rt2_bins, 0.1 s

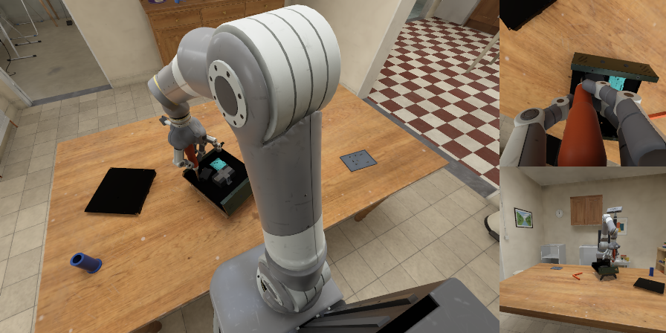R 517 102 212, 0 0 -100, 50 -87 0, 18, tips 0 -22 175, 30 7 177, 0 19 177, -30 94 176. Base. Camera 8 125 775, 56 -26 -79, -42 -91 0

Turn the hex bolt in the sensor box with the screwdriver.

0 129 127 128 128 128 150 250 128 128 128 128 128 128 128 128 128 128 128 128 128 128 128
